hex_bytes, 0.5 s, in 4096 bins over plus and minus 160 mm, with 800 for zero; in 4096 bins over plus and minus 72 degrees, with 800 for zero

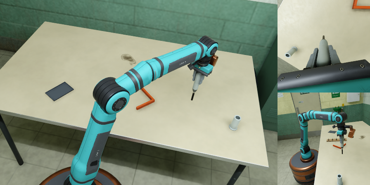R 373 954 1068, 1 100 0, -74 0 67, 30. Base. Camera 1199, 4 71 71, 100 -5 0

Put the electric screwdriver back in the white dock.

6642837B37FE800858FD0800800800
